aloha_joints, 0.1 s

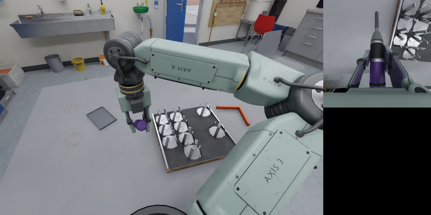R joints 60 113 -66 125 -57 97 54, 552 56 180, -2 -3 -100, 30 -95 2, 32. Torso joints 565. Base. Camera 239 -4 541, 74 -3 -67, -4 -100 0
[1.052, 1.968, -1.145, 2.189, -0.993, 1.686, 0.946, 0.27, 0.565, 0.000, 0.000, 0.000]

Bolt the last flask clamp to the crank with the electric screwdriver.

[1.088, 1.975, -1.112, 2.210, -0.956, 1.684, 1.105, 0.17, 0.565, 0.000, 0.000, 0.000]
